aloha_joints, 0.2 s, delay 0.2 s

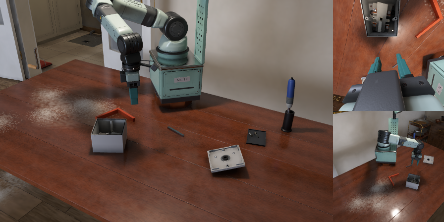R joints -3 65 78 114 -69 70 114, 252 325 204, -3 0 -100, -7 -100 1, 45. Camera 419 1519 820, -21 -85 -49, -97 24 1
[-0.052, 1.139, 1.361, 1.985, -1.212, 1.216, 1.996, 0.48]

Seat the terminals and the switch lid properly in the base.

[-0.017, 1.216, 1.247, 1.795, -1.267, 1.198, 2.008, 0.48]
